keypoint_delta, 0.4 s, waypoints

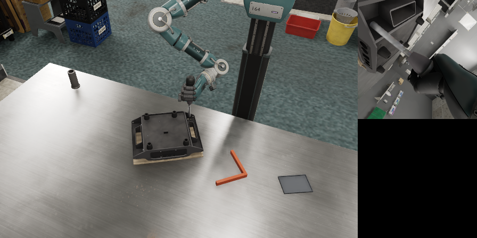R -9 820 959, -99 10 -5, 6 18 -98, 0, tips 36 63 103, 19 34 73, 6 33 72, -9 28 68, -21 28 67. Base. Camera 1010, 0 71 70, 100 -1 0

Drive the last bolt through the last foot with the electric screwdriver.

R498505502500502500500502500t498502499i502509482m500509483r498513487l499513479 B500500500
